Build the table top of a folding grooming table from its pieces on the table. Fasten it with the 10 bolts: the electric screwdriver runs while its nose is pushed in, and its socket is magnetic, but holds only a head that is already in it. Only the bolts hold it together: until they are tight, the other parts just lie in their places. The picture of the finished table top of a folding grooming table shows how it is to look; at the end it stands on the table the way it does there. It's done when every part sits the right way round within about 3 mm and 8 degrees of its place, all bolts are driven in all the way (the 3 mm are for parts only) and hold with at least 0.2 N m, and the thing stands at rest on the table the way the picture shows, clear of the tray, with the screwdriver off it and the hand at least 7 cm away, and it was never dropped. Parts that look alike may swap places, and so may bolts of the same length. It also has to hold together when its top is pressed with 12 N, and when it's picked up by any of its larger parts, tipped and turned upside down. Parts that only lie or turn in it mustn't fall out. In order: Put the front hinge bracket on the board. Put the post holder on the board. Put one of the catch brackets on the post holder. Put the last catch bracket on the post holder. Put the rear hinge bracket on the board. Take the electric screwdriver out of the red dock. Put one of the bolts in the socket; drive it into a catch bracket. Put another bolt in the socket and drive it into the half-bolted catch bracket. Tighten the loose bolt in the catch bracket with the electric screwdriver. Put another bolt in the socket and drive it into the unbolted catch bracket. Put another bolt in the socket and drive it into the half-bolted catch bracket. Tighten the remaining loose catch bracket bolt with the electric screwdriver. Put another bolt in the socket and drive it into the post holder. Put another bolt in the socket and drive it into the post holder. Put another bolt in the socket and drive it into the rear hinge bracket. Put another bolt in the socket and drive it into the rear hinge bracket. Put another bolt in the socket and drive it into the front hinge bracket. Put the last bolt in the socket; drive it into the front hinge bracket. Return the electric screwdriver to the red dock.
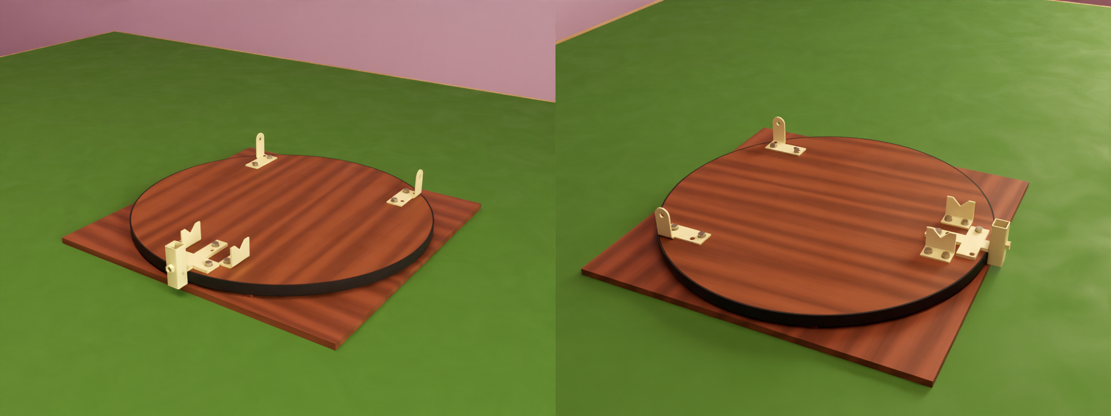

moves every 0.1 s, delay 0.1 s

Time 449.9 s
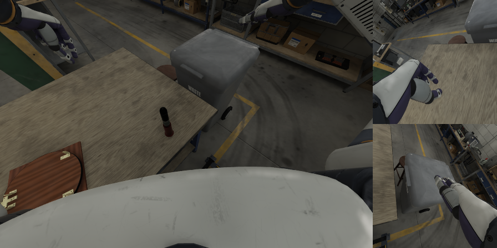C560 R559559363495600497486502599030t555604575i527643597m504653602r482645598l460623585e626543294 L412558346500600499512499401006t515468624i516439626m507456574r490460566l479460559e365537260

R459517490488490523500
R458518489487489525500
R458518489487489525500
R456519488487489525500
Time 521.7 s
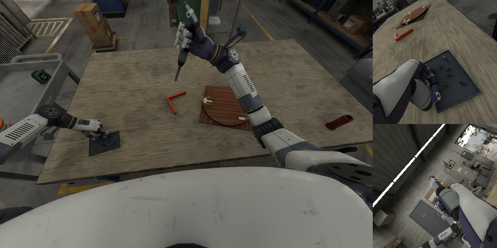C560 R495547353430463439444474579000t566595579i521539572m505534566r489533565l471543572e581608300 L390653316508597479405501469000t517462606i519443608m507457574r490460566l479461559e366576248

L497501499
L498500499
hold
Lt500502502
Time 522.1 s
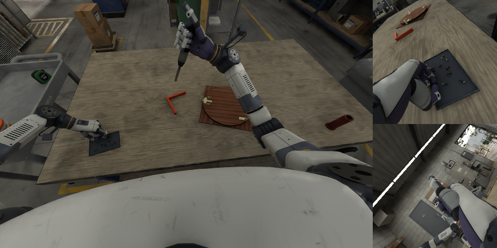C560 R495547353430463439444474579000t566595579i521539572m505534566r489533565l471543572e581608300 L389653316508597479405501469000t517462606i519443608m507457574r490460566l479461559e366576248

Lt500502501
L499501500
hold
Lt500502501
Le504514496
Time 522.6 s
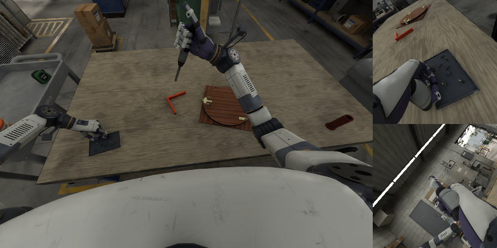C560 R495547353430463439444474579000t566595579i521539572m505534566r489533565l471543572e581608300 L389653316508597479405501470000t518462606i519443608m507457574r490460566l479461559e366576248

hold
Lt500502501
hold
hold
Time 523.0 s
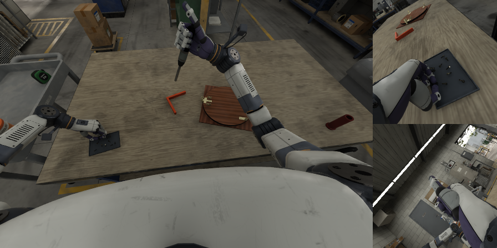C560 R495546353430463439444474579000t566595579i521539572m505534566r489533565l471543572e581608300 L389653316508597479405501470000t518463606i519443608m507457574r490460566l479461559e367579247

Lt500503502i499499500
Li500499500
L500500500
L500493501t500503501
L499484502t500502501
L498479505t500497498i500503499m500500499r500500499
L499481507t501493496i501505497m500500497r500500497l500500498
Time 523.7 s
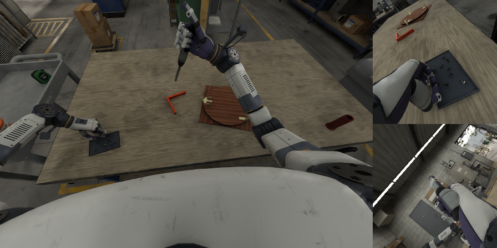C560 R496547353430463439444474579000t566595579i521539572m505534566r489533565l471543572e581608300 L389650316508597479405501469001t518465607i519442608m507456574r490460566l479461559e367578246

L499488506t501491495i501507496
Lt500500501i500499501m500500501r500500501l500500501
Li499497502
hold
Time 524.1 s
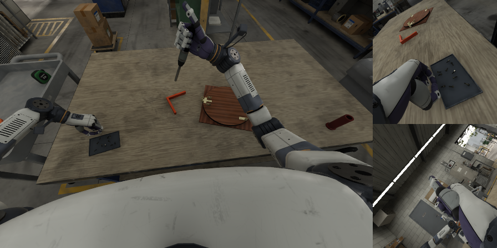C560 R495547353430463439444474579000t566595579i521539572m505534566r489533565l471543572e581608300 L388644318508597479405501470000t518459604i519447605m507457572r490460564l479461558e366577247

hold
hold
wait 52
L500498500500501500500
L501487501500506500500
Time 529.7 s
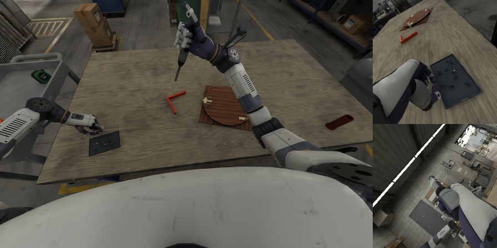C560 R495547353430463439444474579000t566595579i521539572m505534566r489533565l471543572e581608300 L388644318508597479405501470000t518462607i519444608m507456574r490460566l479461560e366577248

L502479502500511500500
L502486503500513500500
R500500500 L502502502500511500500
L501514501
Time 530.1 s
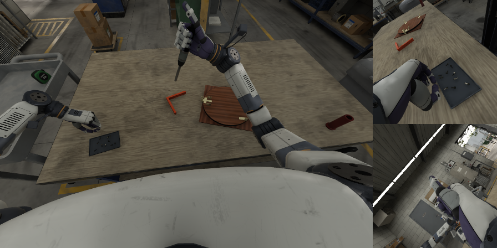C560 R495546353430463439444474579000t566595579i521539572m505534566r489533565l471543572e581608300 L389639319505597478401501483000t518462607i519444608m507456574r490460566l479461560e367576250

L500517501
L500512500
hold
hold
